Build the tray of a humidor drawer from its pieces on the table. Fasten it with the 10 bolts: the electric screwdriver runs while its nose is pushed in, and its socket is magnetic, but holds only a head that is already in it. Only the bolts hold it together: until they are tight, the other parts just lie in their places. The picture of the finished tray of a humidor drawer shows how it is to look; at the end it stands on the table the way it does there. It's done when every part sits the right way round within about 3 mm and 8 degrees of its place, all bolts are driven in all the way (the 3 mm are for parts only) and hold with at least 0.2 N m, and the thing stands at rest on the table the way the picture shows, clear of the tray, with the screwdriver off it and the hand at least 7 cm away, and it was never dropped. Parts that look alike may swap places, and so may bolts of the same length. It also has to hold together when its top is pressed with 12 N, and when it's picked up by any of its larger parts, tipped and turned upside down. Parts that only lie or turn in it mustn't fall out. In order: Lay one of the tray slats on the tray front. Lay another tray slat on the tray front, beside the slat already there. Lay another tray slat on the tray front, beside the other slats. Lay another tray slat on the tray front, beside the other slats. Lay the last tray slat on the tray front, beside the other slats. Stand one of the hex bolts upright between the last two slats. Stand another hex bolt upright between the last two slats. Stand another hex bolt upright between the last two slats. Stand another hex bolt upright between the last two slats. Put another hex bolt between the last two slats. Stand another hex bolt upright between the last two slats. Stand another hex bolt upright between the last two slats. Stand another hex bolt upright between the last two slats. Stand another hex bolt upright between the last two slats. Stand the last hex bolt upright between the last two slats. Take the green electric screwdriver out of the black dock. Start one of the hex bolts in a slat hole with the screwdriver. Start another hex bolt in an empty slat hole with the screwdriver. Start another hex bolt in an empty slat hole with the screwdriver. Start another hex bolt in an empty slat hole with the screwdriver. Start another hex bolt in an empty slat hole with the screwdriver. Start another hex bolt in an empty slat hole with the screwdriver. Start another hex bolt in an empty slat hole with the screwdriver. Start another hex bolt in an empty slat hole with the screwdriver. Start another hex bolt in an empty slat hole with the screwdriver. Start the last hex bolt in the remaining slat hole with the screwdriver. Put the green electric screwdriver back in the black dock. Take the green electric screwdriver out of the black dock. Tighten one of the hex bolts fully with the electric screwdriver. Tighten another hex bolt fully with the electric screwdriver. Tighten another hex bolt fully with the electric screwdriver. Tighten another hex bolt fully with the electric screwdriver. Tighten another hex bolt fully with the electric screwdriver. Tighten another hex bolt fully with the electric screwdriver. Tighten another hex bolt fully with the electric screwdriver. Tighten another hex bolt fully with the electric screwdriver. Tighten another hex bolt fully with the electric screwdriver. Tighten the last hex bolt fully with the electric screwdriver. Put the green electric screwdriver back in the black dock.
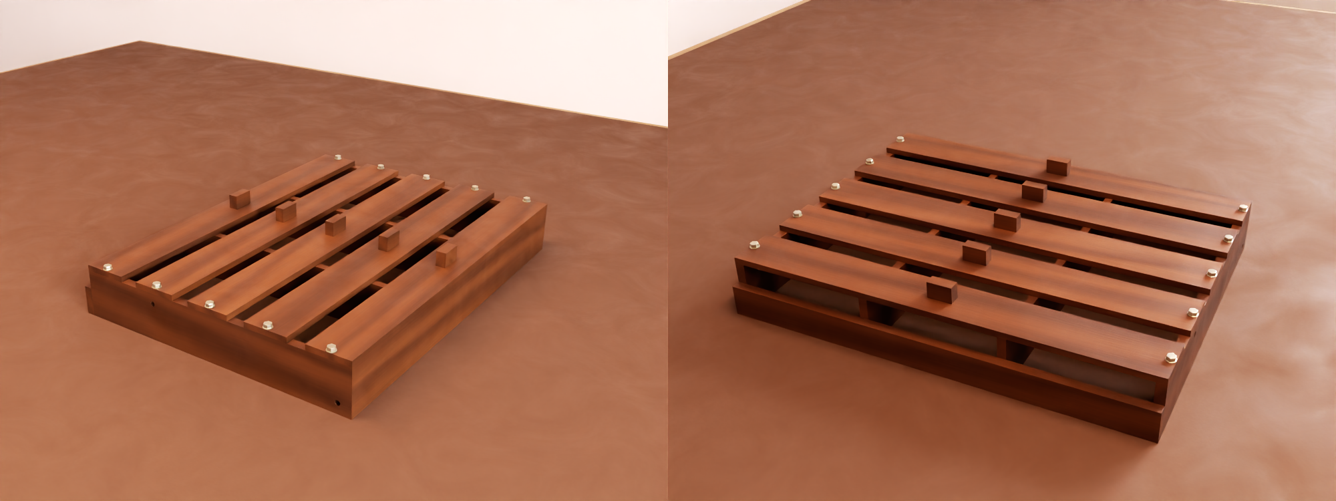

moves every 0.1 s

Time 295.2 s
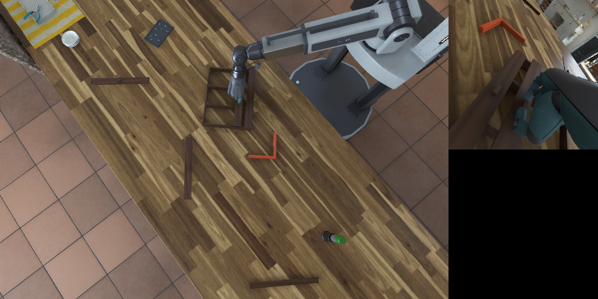C578 R513844394501600502488503401000t518533604i518562605m507533570r492529564l483531556e536787423

hold
hold
hold
hold
hold
hold
hold
hold
hold
Ri501494497
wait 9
Rt499503497
hold
hold
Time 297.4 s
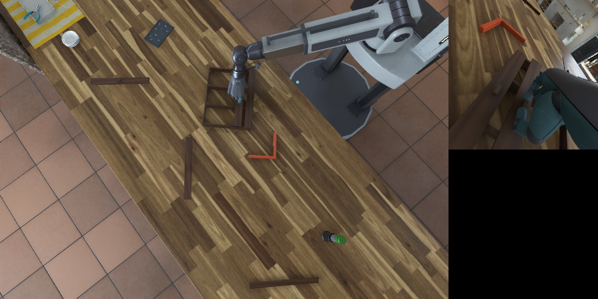C578 R513844394501600502488503401000t517533604i518562604m507533570r492529564l483531556e536787423

hold
hold
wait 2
Rt500503498
hold
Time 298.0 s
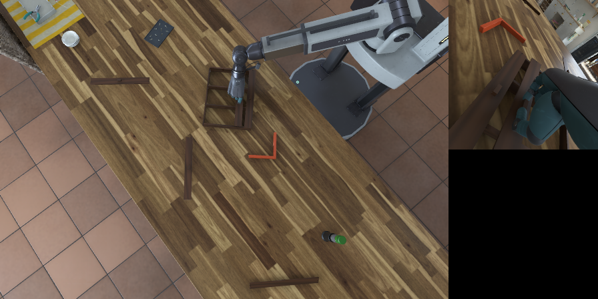C578 R513844394501600502488503401000t517533604i518562604m507533570r492529564l483531556e536787423

hold
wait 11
R500504499
R501507499500499501500
R501507499
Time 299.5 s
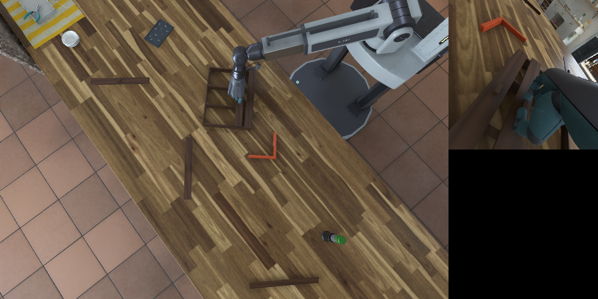C578 R513845393500600502489502401000t517533604i518562604m507533570r492529564l483531556e536789423

R501506499
R500504499
R500503499
Ri501495498
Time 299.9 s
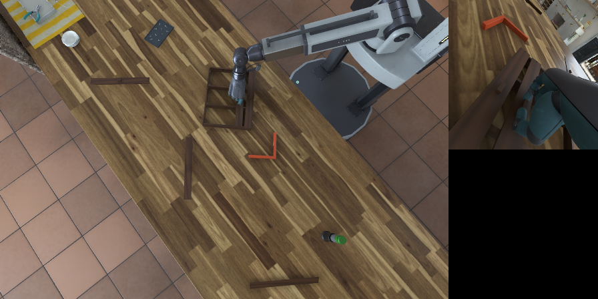C578 R513847393500600502489502401000t517533604i518561604m507533570r492529564l483531556e536790423

hold
Rt501504497i501495498
hold
Rt501504498i501494497
